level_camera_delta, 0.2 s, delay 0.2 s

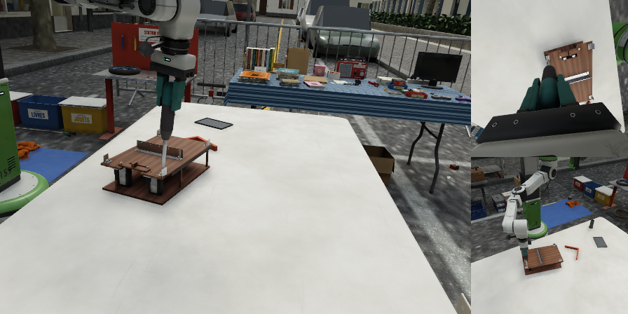R -146 231 927, -10 99 5, -90 -11 42, 32. Base. Camera 1266, 2 36 93, 100 -7 0

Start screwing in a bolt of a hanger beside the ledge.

R506511498501500503468 B500500500
